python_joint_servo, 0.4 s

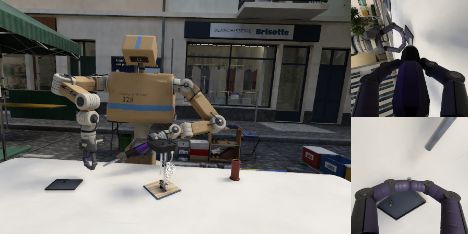R joints 90 10 -109 80 -71 2 108, 413 -142 46, 0 0 -100, 61 79 0, 0, tips 0 -7 129, 0 6 129. L joints 18 45 -67 125 -2 -21 33, 320 34 108, 47 -81 -36, -15 32 -93, 27, tips 0 24 146, 0 -20 145. Torso joints 483. Base. Camera 1155 258 409, -99 -3 -14, -4 100 4
right.servo_j([1.568, 0.182, -1.908, 1.396, -1.231, 0.029, 1.877])
right.gripper.move(0.000)
right.move_thumb(0.000, -0.007, 0.129)
right.move_index(0.000, 0.006, 0.129)
left.servo_j([0.320, 0.794, -1.167, 2.186, -0.039, -0.370, 0.573])
left.gripper.move(0.027)
left.move_thumb(0.000, 0.024, 0.146)
left.move_index(0.000, -0.020, 0.145)
torso.move(0.483)
base.move(0.000, 0.000, 0.000)

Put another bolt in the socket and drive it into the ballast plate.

right.servo_j([1.522, 0.280, -1.823, 1.382, -1.200, 0.098, 1.958])
right.move_thumb(0.000, -0.003, 0.126)
right.move_index(0.000, -0.003, 0.122)
left.servo_j([0.319, 0.795, -1.167, 2.188, -0.038, -0.369, 0.571])
left.gripper.move(0.012)
left.move_thumb(0.000, -0.003, 0.134)
left.move_index(0.000, 0.014, 0.127)
